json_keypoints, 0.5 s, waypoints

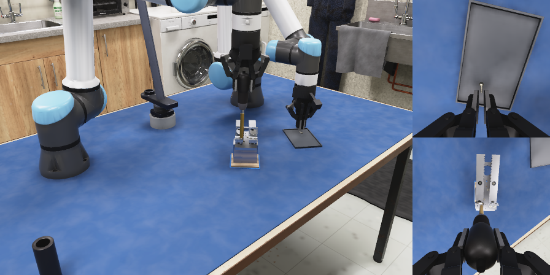R 438 -19 274, -4 3 -100, 71 71 -1, 35. L 413 324 43, 0 -1 -100, -41 -91 1, 7. Camera 1119 -760 592, -68 59 -44, 66 75 -1
{"right": {"points": [443.0, -21.9, 393.5, 418.9, -38.2, 273.9, 457.7, 0.5, 273.4]}, "left": {"points": [413.4, 325.0, 162.9, 407.5, 311.8, 43.1, 418.7, 336.4, 42.8]}}

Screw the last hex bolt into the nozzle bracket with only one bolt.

{"right": {"points": [443.1, -22.0, 394.4, 431.3, -25.9, 274.6, 445.4, -11.8, 274.4]}, "left": {"points": [412.9, 324.3, 147.9, 406.8, 310.4, 28.0, 418.6, 336.4, 27.8]}}
